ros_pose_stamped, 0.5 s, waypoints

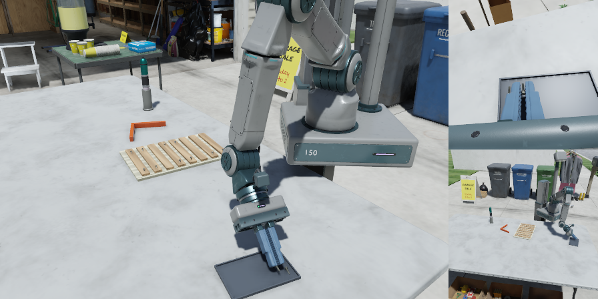R 529 -186 32, 70 34 -63, 43 -90 0, 6. Base. Camera 1093 -254 556, -89 -5 -44, -6 100 0
pose: {position: {x: 0.5287, y: -0.1858, z: 0.0319}, orientation: {x: -0.879, y: -0.200, z: -0.422, w: 0.095}}
gripper: {position: 0.0060}
base: {forward: 0.0000, left: 0.0000, turn_left: 0.000}

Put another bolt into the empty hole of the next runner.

pose: {position: {x: 0.4445, y: -0.2280, z: 0.0713}, orientation: {x: -0.920, y: -0.191, z: -0.335, w: 0.070}}
gripper: {position: 0.0000}
